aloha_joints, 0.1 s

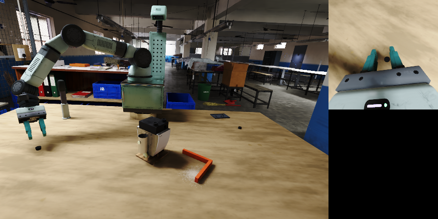R joints 56 70 4 74 52 56 44, 459 -389 72, 53 48 -70, 68 -73 2, 36. Camera 1076 125 413, -95 1 -32, 0 100 4
[0.984, 1.225, 0.077, 1.288, 0.909, 0.978, 0.766, 0.38]

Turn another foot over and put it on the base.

[0.986, 1.269, 0.062, 1.233, 0.904, 0.987, 0.792, 0.38]
